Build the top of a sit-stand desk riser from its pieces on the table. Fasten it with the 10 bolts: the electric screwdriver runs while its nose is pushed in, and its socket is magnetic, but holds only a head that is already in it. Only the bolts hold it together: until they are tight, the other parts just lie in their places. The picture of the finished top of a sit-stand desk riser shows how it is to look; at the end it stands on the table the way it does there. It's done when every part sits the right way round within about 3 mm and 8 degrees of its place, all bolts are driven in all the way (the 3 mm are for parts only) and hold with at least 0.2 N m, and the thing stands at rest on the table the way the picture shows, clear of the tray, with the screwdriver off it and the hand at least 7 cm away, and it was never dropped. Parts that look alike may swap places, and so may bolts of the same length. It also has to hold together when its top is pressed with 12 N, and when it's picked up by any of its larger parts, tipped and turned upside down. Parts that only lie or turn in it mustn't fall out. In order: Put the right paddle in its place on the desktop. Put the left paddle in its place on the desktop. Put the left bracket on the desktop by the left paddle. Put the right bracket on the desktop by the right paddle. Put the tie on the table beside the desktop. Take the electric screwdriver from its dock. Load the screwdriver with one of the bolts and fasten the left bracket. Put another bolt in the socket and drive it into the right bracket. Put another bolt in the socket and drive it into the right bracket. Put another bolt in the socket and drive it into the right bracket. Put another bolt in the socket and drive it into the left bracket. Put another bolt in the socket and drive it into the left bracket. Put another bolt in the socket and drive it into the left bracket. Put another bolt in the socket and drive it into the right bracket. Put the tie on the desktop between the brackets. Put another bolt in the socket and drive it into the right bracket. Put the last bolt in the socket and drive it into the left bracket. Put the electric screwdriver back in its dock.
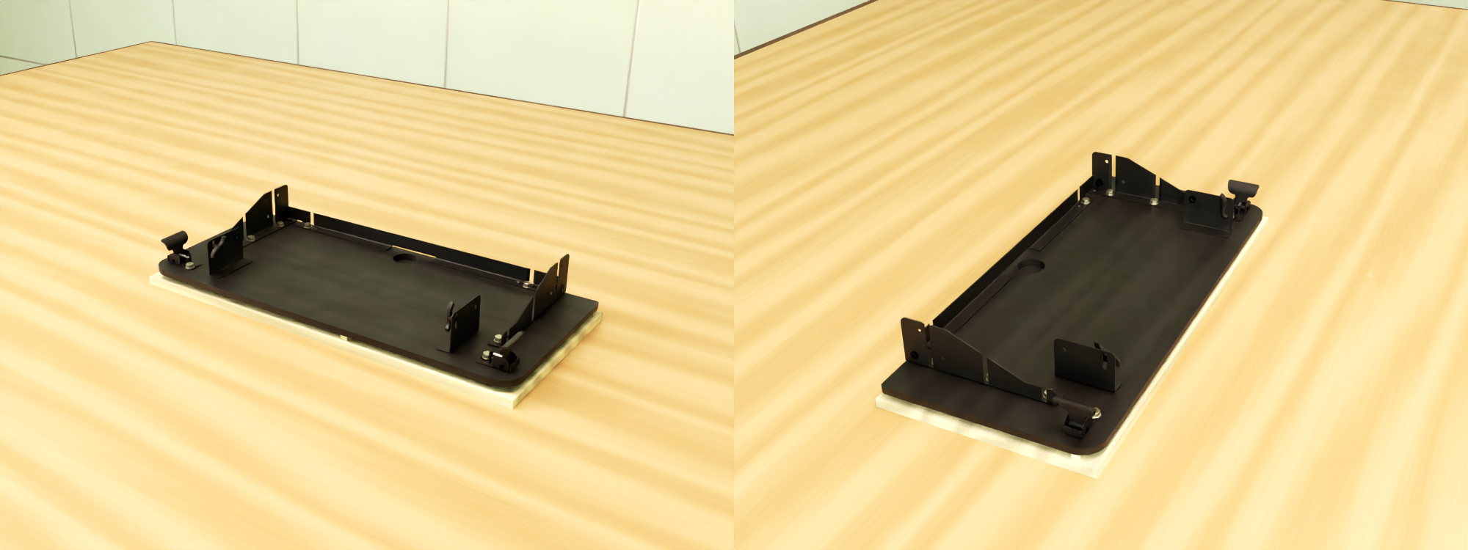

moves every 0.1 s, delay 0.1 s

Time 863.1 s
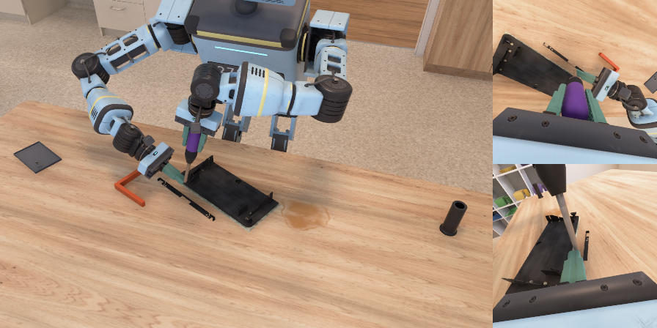C540 R457719488581542459454501411000e372674572 L466682483477597509407475528034e554641482

R500499500
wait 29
R500499500500500500514 L500499501
R500499500500500500512 L501498501
hold
hold
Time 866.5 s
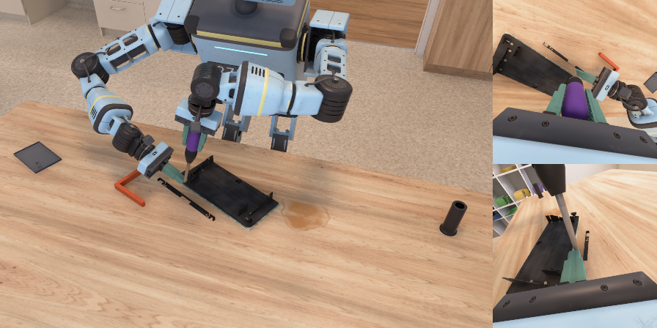C540 R457719488581542459455501411000e372673572 L466682483477597509407475528034e554641482

hold
hold
R497499500
R494497503
R491496505 L501495501
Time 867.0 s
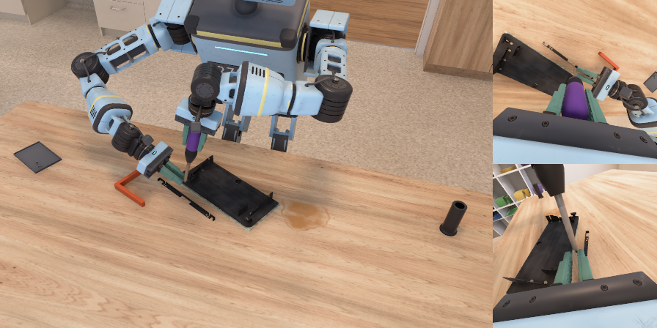C540 R456718488581542459454501411012e372673572 L466682483477597510407475528034e554641482

R491495506 L503488502
R493496504 L507487512499500499500
L510495528499500498500
R502498501500498501500 L512501540499500497500
R508496502501494504500 L513503545499500497500
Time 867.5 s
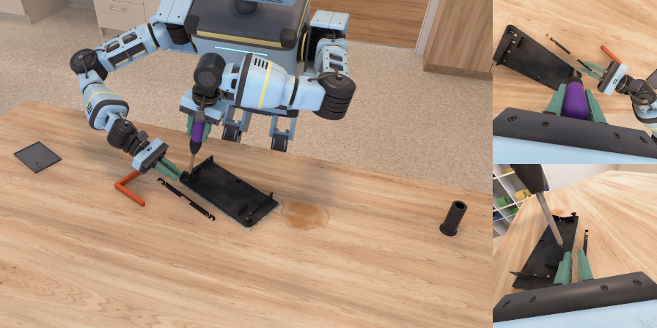C540 R453717490581542460455501411012e370672576 L469679491479597509407477528034e556639482

R515495504501489507497 L512503547499500496500
R522495506501484510506 L511503548499500495500
R525499507501480512490 L510504548498500494500e483490503
R526505507502477512500e517490462 L509506546497500492500
R526511508502476511495 L504510532497500491500
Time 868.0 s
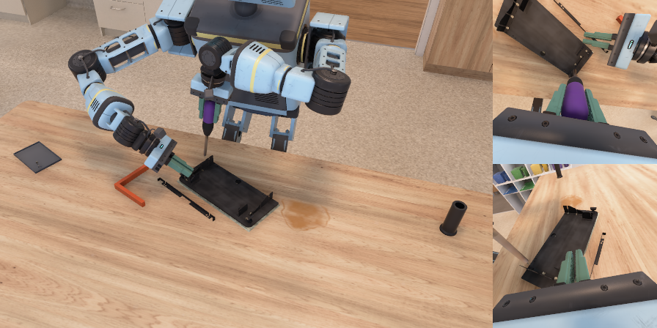C540 R463716493581556484482498402000e373668565 L475682517488599505405488528034e553636483

R527514506501476510500 L495514508496501492500
R524524508502478509500 L494520495498501493500
R518521504501483507500 L496516496499500497500
R511519503501490504500 L498513500
R505516502 L499508502
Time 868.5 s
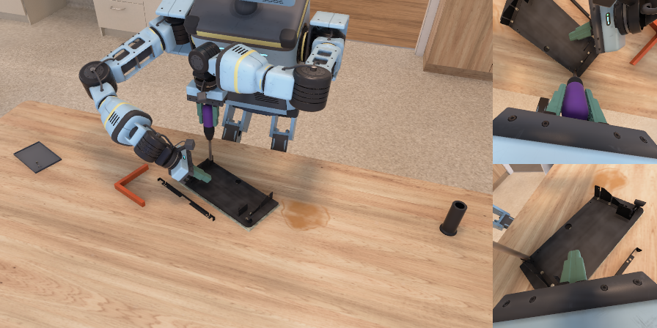C540 R475725496571569515521500402000e387668546 L474690521500600500404500529034e542635485

R500510501 L499504501
R500504500500500500500
R500501500 L500501500
hold
hold
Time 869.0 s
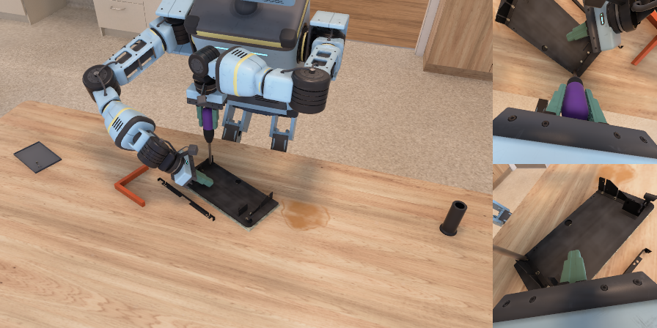C540 R476729496571569517522501403000e390670544 L474692522500600500404500529034e542637485

L500500500
hold
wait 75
L500499501
L500500501
L500500501
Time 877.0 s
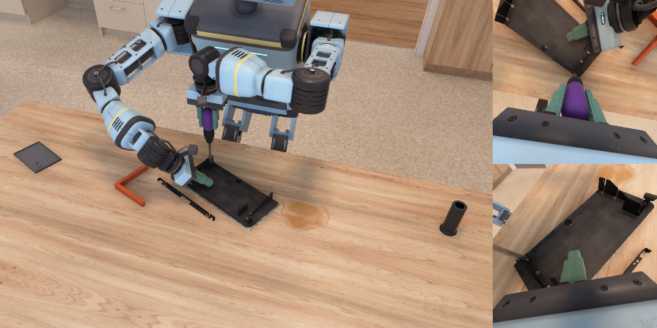C540 R476729496571569516522501403000e390670545 L474693522500600500404499529034e542637485

L500500501
hold
L500500500
L500500500
L500500501
L499500501
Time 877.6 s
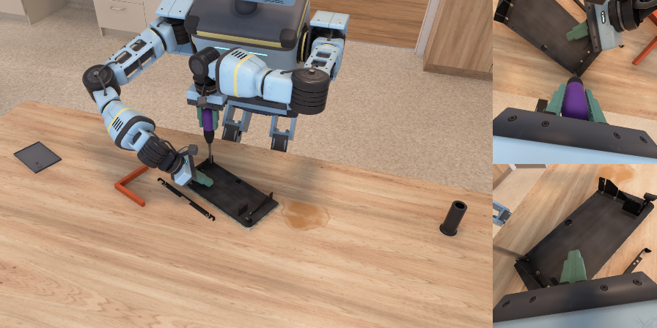C540 R476729496571569516522501403000e390670545 L474693522500600500404500529034e542638485

L499500500
L500500500
L500500500
L500500500
L500501500
